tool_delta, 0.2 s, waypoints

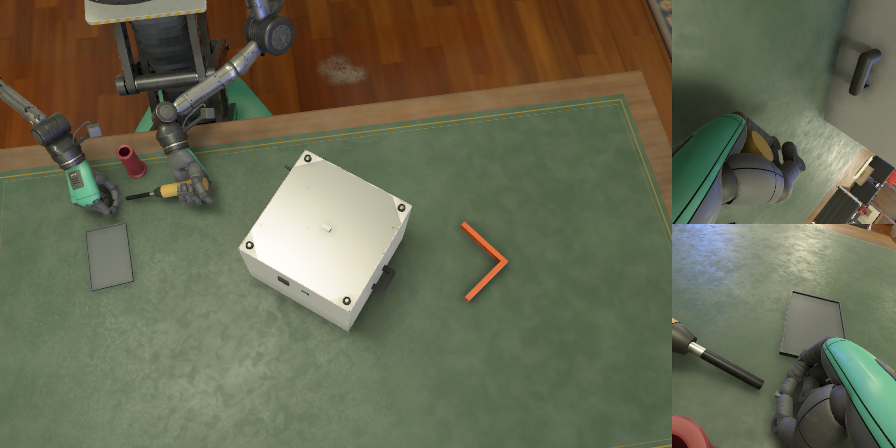R -522 1297 556, 41 91 3, 7 0 -100, 0, tips 18 41 105, 19 54 107, 7 44 66, -10 42 58, -21 41 53. L -311 1216 512, 14 -17 -98, -36 -93 10, 0, tips 36 -63 103, 20 -36 70, 5 -34 69, -9 -33 63, -22 -32 59. Base. Camera 1296, 0 93 36, 100 0 0

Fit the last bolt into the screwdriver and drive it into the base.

R500500500500500500500t500501499i500498499m500500500r500500500l500500500 L500500500501500499500t499498499i501492485m500490490r499490495l501493489
